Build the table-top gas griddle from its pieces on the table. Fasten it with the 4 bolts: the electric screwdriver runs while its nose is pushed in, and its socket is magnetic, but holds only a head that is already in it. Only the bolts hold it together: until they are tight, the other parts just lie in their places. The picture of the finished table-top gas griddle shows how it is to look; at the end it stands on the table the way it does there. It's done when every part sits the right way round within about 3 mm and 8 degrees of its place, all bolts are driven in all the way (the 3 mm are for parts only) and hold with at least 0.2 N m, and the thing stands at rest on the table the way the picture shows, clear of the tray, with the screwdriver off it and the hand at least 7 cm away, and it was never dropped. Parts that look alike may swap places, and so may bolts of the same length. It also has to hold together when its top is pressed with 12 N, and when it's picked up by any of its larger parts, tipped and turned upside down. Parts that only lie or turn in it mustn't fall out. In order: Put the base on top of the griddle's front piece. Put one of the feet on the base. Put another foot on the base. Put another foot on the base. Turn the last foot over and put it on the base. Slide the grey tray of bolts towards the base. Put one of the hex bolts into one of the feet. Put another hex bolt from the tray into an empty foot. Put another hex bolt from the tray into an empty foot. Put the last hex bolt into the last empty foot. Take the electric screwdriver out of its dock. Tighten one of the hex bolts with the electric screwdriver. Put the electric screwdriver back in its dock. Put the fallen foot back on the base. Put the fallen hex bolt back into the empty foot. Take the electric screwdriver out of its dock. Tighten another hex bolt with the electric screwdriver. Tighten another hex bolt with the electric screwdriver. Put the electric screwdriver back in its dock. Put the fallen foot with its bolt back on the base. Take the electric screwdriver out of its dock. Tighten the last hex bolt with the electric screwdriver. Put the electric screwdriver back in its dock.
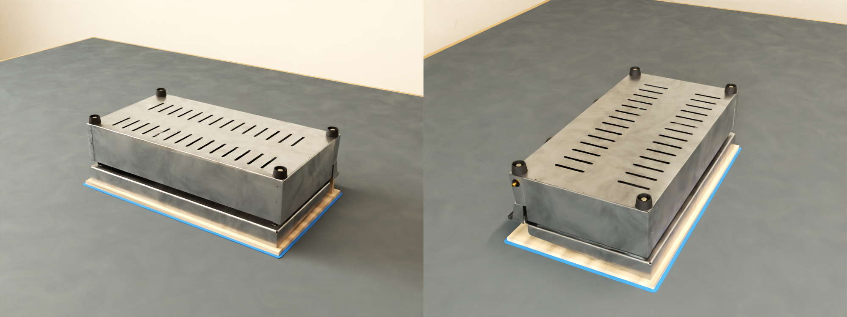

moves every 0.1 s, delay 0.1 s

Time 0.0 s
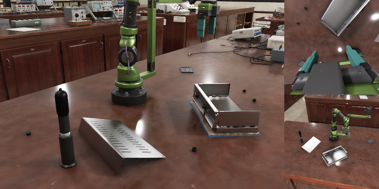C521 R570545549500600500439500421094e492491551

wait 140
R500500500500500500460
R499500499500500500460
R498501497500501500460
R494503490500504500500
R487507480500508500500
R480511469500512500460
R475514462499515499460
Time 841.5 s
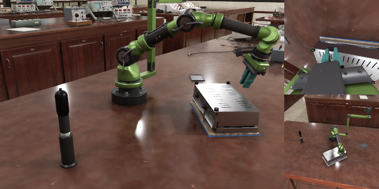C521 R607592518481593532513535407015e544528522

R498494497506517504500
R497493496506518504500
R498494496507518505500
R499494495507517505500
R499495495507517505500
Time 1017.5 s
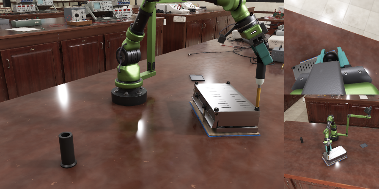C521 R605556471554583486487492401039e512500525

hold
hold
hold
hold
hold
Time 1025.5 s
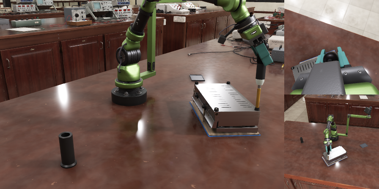C521 R605557471554583486487492401039e512500525

hold
hold
hold
hold
hold
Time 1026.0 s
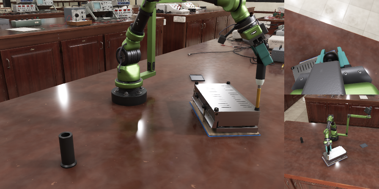C521 R605557471554583486487492401039e512500525

hold
hold
hold
hold
hold
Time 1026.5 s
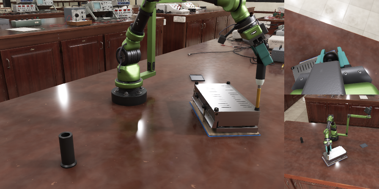C521 R605557471554583486487492401039e512500525

hold
hold
hold
hold
hold
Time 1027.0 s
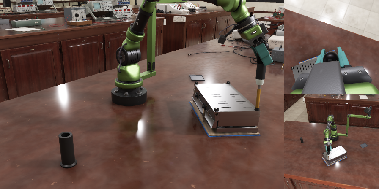C521 R605557471554583486487492401039e512500525

hold
hold
hold
hold
hold
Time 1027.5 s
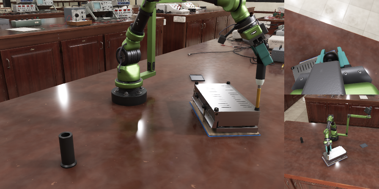C521 R605557471554583486487492401039e512500525

hold
hold
hold
hold
hold
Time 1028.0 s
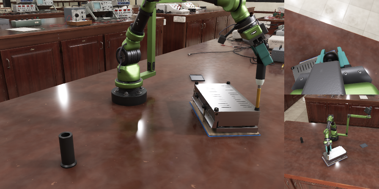C521 R605557471554583486487492401039e512500525

hold
hold
hold
hold
hold
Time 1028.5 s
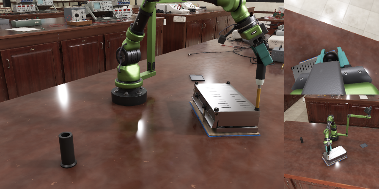C521 R605557471554583486487492401039e512500525

hold
hold
hold
hold
hold
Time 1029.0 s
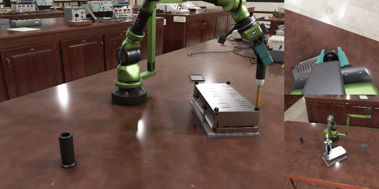C521 R605557471554583486487492401039e512500525

R500500499
R501500498502500501500
R501500496503500501500
R501501495504500501500
R501501495504500501500
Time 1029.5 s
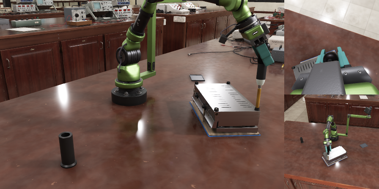C521 R606556470553584489487495401039e514502523

R501501495503500501500
R501502496503500501500
R501502497
R501503499
R501503500
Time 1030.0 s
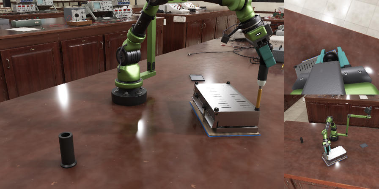C521 R606557468552585492487499401039e515504521

R501504501
R500504501
R500504502
R500504501
hold
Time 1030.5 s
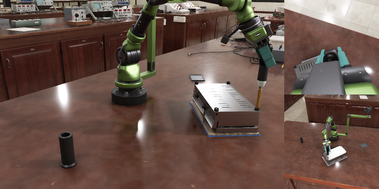C521 R606557468552585492487499401039e515503521

R499504500
R499504499
R500504499
R501504499
R501504500
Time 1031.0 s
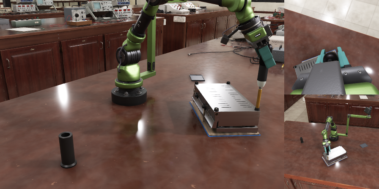C521 R606557468552585493487499401039e515504520

R501504500
hold
R501504501
R500504501
hold
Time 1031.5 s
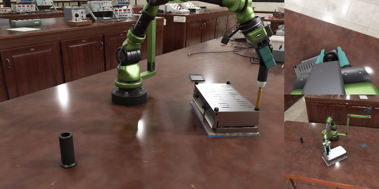C521 R606558468552585492487499401039e515504521

R500504500
hold
hold
hold
hold
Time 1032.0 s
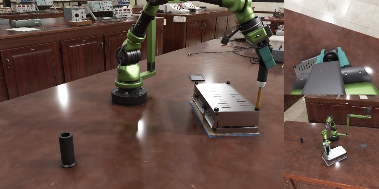C521 R606558468552585492487499401039e515504521

R500504500
hold
R501504500
hold
R500504500
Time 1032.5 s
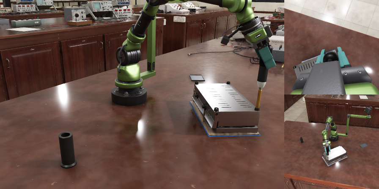C521 R606558468552585492487499401039e515504520

hold
R500504500
hold
hold
R500504501
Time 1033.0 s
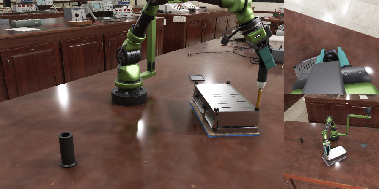C521 R606558468552585492487499401039e515504520

hold
hold
R500504500
hold
hold
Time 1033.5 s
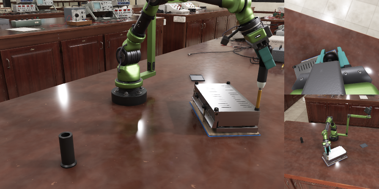C521 R606558468552585492487499401039e515504521

R501505500
hold
hold
R500504500
hold
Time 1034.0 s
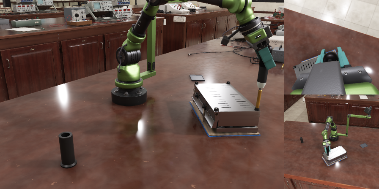C521 R606558468552585492487499401039e515504521

hold
hold
hold
hold
hold
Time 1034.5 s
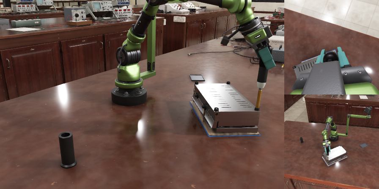C521 R606558468552585492487499401039e515504521

hold
hold
hold
hold
hold
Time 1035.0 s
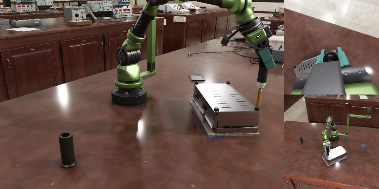C521 R606558468552585492487499401039e515504521

hold
hold
hold
hold
hold
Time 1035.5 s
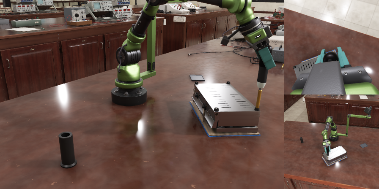C521 R606558468552585492487499401039e515504521

hold
hold
hold
hold
hold
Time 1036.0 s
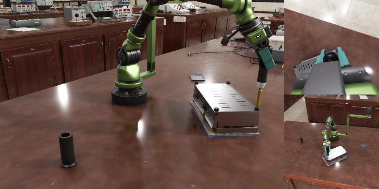C521 R606558468552585492487499401039e515504521

hold
hold
hold
hold
hold
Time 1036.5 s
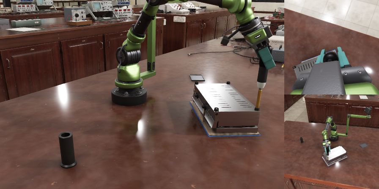C521 R606558468552585492487499401039e515504521

hold
hold
hold
hold
hold
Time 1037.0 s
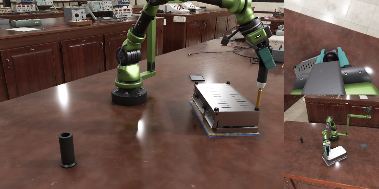C521 R606558468552585492487499401039e515504521

hold
hold
hold
hold
hold
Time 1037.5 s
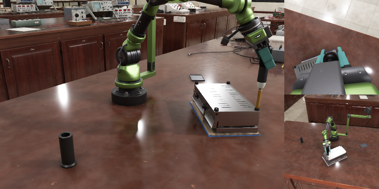C521 R606558468552585492487499401039e515504521

hold
hold
hold
hold
hold
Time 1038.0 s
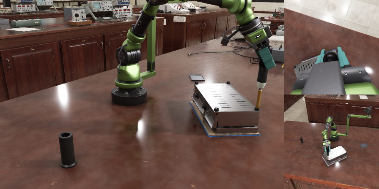C521 R606558468552585492487499401039e515504521

hold
hold
hold
hold
hold
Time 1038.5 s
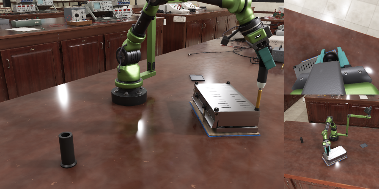C521 R606558468552585492487499401039e515504521

hold
hold
hold
hold
hold
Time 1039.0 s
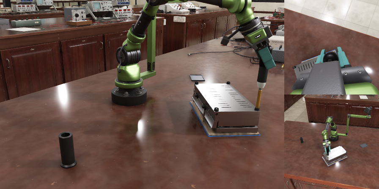C521 R606558468552585492487499401039e515504521

hold
hold
hold
hold
hold
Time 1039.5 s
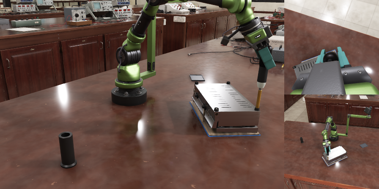C521 R606558468552585492487499401039e515504521

hold
hold
hold
hold
hold
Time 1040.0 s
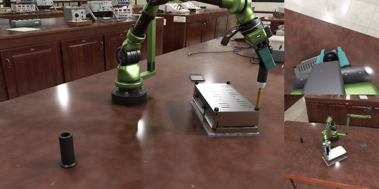C521 R606558468552585492487499401039e515504521

hold
hold
hold
hold
hold
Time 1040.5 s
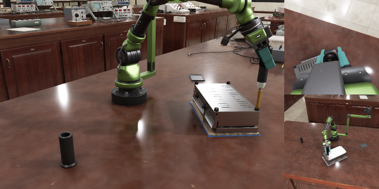C521 R606558468552585492487499401039e515504521

hold
hold
hold
hold
hold
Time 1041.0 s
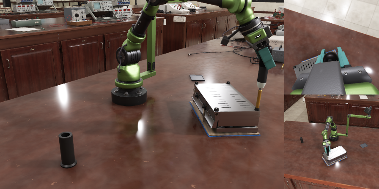C521 R606558468552585492487499401039e515504521

hold
hold
hold
hold
R500501500
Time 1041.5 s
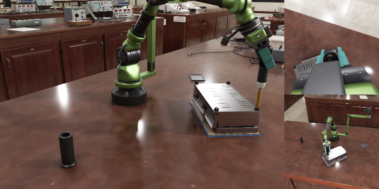C521 R606558468552585492487499401039e515504521

R500497500
R498491500500501500500
R495483500500502500500
R485477500500506500500
R474483500500511500500
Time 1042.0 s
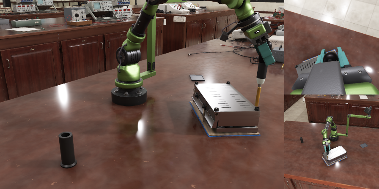C521 R603553468551585490483499401039e513502523

R463489500500516500500
R457493500500518500500
R455495501500519501500
R455496501500519501500
R459497501500517500500
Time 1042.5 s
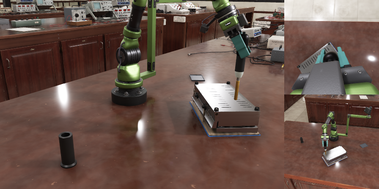C521 R581549468546585474452499412039e499493537

R465501500500514500500
R476505500501510500500
R487507500501505500500
R496505500500502501500
hold
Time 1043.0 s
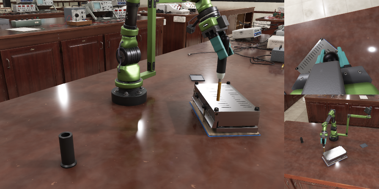C521 R570552468541585468439500421039e493491542

hold
R500499500
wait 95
R499500498
R498501495
R498501494
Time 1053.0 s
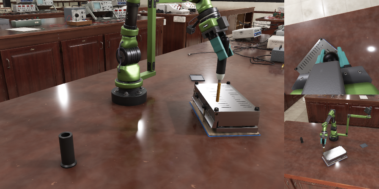C521 R570552467541586468439499421039e494492542

R498501495
R498501495
R498502495
R498503496
R499504497
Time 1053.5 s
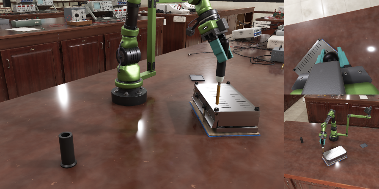C521 R569553465541585468439499421039e495492541

R499504499
R500504500
R500503500
R500503500
R500502500
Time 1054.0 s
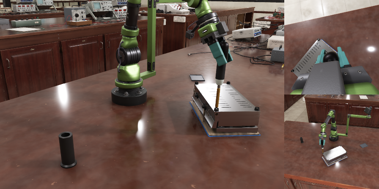C521 R569556464541585468439499421039e495492540

R500502500
hold
R500501501
R500501501
R499501501
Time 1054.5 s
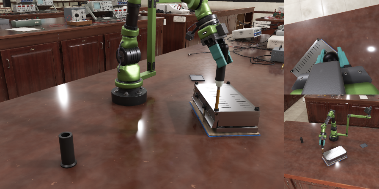C521 R569557464541585468439499421039e495492540

R498501501
R498502500
R499502499
hold
R501502499
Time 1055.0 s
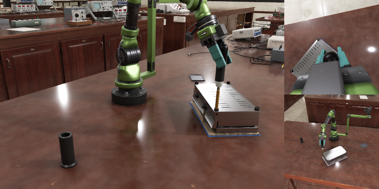C521 R569557464541585468439500421039e495492540

hold
R502502500
R501502501
R501502502
R500502502
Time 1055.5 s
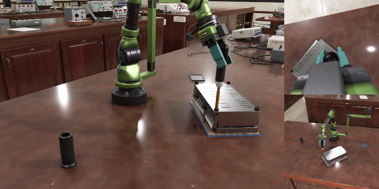C521 R569557464541585467439499421039e495492540

R499503502
R498503501
R499502500
R500503499
R501504499
